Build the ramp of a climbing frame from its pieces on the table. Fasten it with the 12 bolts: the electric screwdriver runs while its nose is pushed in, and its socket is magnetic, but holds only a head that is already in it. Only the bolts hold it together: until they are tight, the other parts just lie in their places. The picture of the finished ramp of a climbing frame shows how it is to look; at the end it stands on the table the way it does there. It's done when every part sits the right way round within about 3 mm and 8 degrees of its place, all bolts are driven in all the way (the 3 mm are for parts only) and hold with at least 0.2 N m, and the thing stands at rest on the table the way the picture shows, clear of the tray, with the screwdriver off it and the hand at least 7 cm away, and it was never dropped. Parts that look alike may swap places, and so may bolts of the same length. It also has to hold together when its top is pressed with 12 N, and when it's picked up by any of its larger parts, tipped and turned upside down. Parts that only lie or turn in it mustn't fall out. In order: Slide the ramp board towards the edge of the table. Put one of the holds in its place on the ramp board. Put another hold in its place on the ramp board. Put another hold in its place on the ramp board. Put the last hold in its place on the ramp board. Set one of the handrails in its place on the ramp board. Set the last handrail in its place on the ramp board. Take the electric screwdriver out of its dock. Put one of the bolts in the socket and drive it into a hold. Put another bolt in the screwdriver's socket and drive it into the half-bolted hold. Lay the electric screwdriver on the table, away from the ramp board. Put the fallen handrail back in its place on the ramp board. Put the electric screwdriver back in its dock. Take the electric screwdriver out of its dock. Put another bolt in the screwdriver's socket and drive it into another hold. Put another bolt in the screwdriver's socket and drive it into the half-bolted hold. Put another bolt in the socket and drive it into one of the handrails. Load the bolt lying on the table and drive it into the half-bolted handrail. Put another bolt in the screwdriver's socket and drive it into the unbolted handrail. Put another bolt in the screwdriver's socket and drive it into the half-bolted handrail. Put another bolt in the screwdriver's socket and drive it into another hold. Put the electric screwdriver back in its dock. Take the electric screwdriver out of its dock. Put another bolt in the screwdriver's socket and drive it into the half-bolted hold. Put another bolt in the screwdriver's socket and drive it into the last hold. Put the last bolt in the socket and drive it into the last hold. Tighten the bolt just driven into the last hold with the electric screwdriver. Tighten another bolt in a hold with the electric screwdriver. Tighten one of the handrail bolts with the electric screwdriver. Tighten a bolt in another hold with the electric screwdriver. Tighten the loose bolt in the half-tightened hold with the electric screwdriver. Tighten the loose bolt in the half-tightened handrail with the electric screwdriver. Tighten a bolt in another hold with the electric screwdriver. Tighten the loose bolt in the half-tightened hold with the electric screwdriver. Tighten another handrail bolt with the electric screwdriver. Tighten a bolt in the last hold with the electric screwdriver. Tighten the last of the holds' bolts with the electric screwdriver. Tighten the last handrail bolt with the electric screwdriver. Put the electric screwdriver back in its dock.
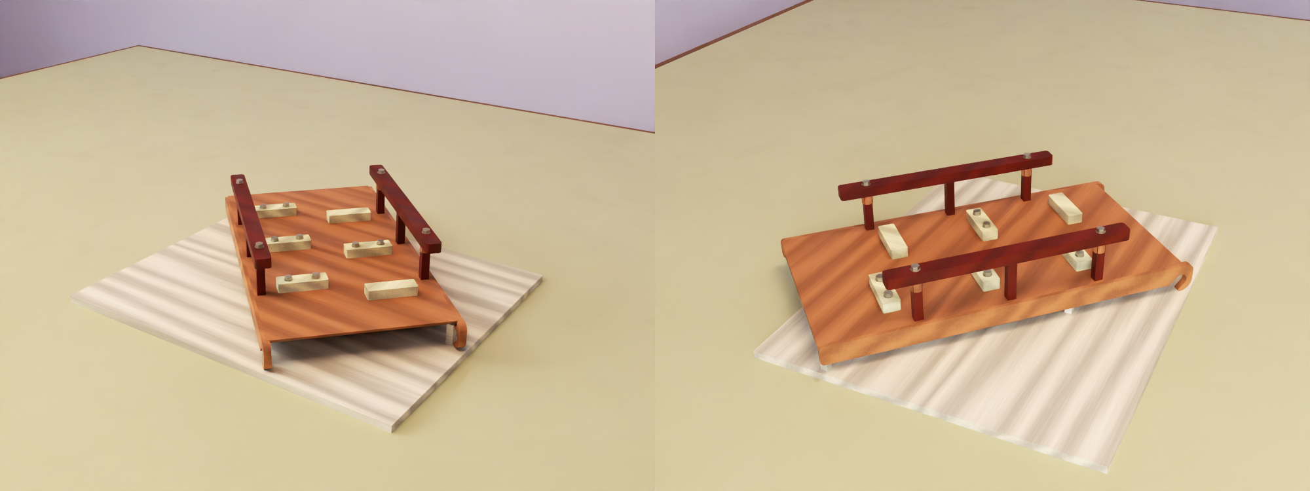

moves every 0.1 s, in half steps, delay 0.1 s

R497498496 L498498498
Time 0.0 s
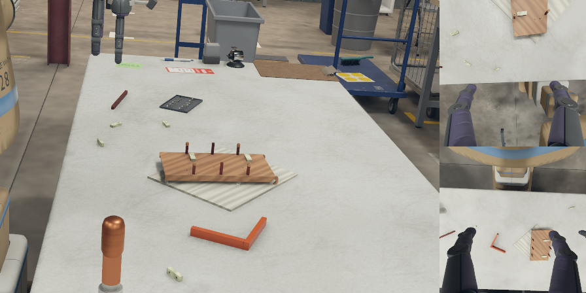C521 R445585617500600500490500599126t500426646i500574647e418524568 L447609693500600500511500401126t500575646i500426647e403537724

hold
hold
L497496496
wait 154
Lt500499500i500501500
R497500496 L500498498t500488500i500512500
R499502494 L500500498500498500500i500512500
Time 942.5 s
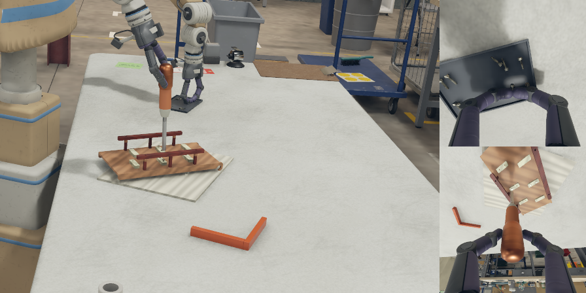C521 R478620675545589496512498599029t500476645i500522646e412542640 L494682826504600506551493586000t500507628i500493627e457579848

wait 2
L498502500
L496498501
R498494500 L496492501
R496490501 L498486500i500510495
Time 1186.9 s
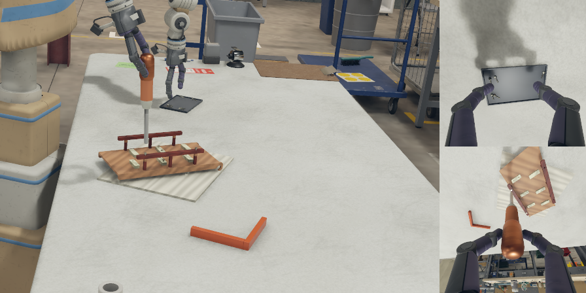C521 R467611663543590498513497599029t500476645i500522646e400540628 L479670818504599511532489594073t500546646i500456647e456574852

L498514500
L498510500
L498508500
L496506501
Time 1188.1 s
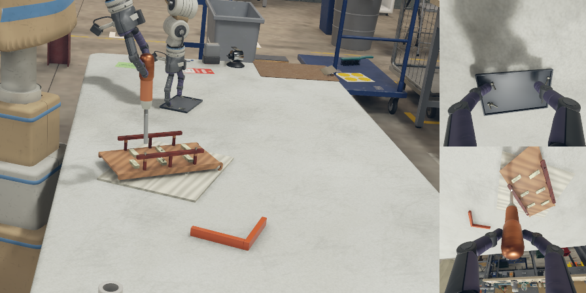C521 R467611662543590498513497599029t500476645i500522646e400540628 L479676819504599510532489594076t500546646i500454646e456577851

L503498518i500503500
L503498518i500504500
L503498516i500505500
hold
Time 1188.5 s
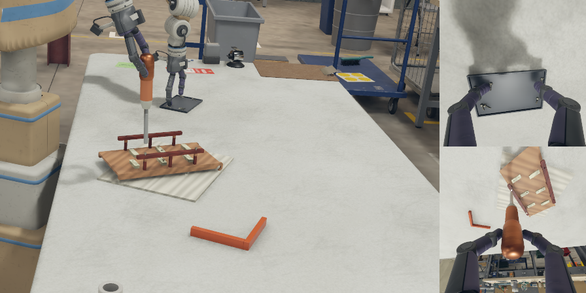C521 R467611662543590498513497599029t500476645i500522646e400540628 L480676823504599511532488594078t500546646i500452646e455577853

hold
L498494500
L498490500
L498480500i500500501e504484497
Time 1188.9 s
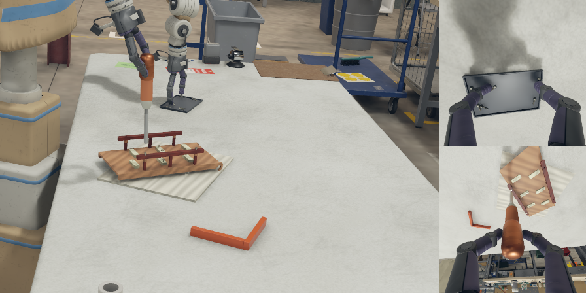C521 R467611663543590498513497599029t500476645i500522646e400540628 L481676824504599511532488594075t500546646i500455647e455576854

L498468500i500499500
L500456500
L498452500
L498458500
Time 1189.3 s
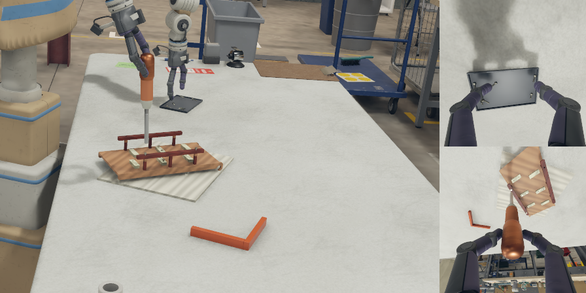C521 R467611663543590498513497599029t500476645i500522646e400539627 L481671824504599511532488594075t500547646i500455647e455573855

L496470499
L498482498e505486495
hold
hold
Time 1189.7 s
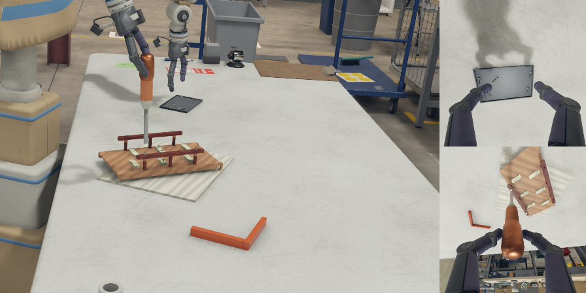C521 R467611663543590498513497599029t500476645i500522646e400539627 L480665824504599511532488594076t500547646i500454647e454569856

L496498501
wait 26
Lt500496497i500506495
L498498498500504500500t500491491i500512486
L497498496498512502500t500488486i500513485
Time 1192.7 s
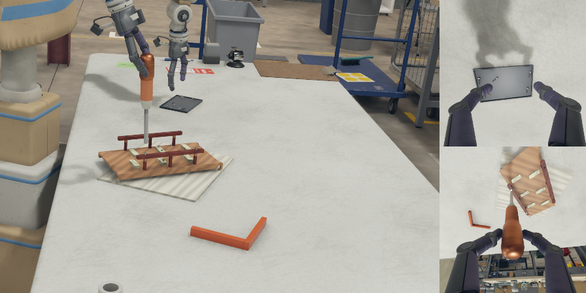C521 R467611663543590498513497599029t500476645i500522646e400539627 L481664824504599511532488594069t500544645i500459644e455569856

L496502489495532507500t500488487i500510489
L496506480494552509500t500491492i500510495
L495510474490572510500i500510499
L496514470488584512500i500512500
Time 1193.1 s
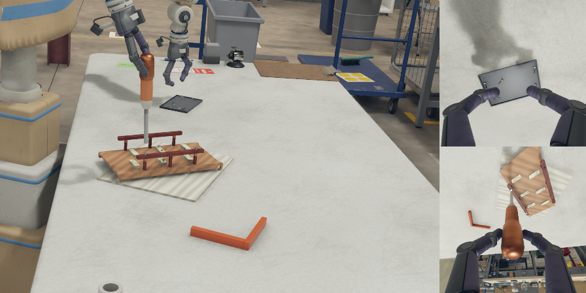C521 R467610663543590498513497599029t500476645i500522646e400539627 L480665822502600508551492585042t500530631i500472631e455569855

L496518470488582510500t500496500i500512500
L497522472487574509500t500494500i500505500
L496526480491554506500t500488500i500505500e511508482
Re501498504 L496526489494530503500t500489500i500503500
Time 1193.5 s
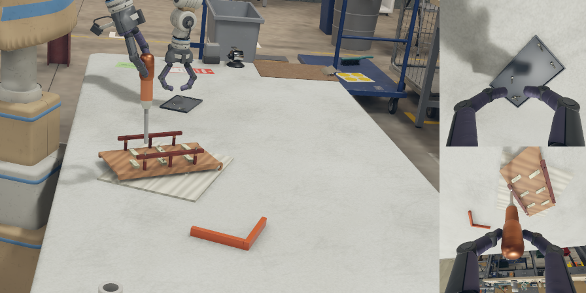C521 R467611663543590498513497599029t500476645i500522646e400539627 L480670815496600500589503545024t500525630i500484631e456571852

L497518496t500499500i500502500
L498508500498502498500t500502498i500506497
Lt500498497i500510495
Lt500492496i500514492
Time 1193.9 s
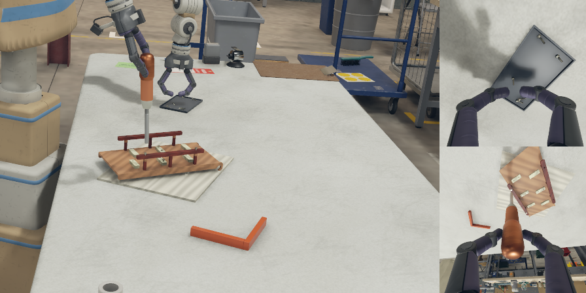C521 R467610663543590498513497599029t500476645i500522646e400539628 L480674814495600498595505532014t500519629i500489629e457572850

L498496500500500500500t500492497
Li500505498
Lt500500503i500489506
Li500489506
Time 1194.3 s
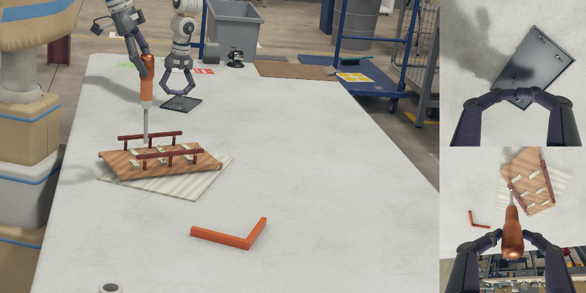C521 R467611663543590498513497599029t500476645i500522646e400539628 L480674814495600498595506532000t500512627i500498625e457572851

Lt500501503
hold
hold
hold
hold
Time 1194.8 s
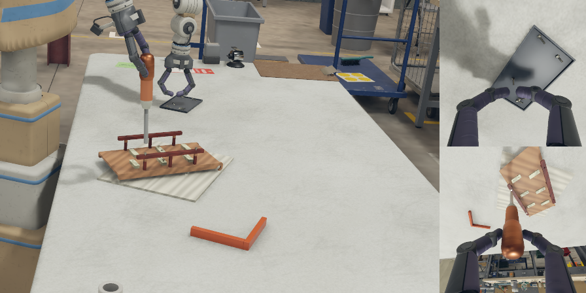C521 R467611663543590498513497599029t500476645i500522646e400539628 L480674814495600498595505532009t500513630i500488630e457572851

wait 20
L498500498
L498508498
L498516498500498500500
L496524501500494500500
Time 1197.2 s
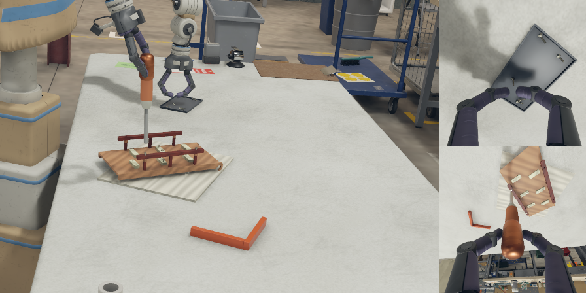C521 R467611663543590498513497599029t500476645i500522646e400539628 L480676814495600498594506532009t500513630i500488630e457572850

L496528501500494498500
L496524501500494498500
L496518501
L498510498
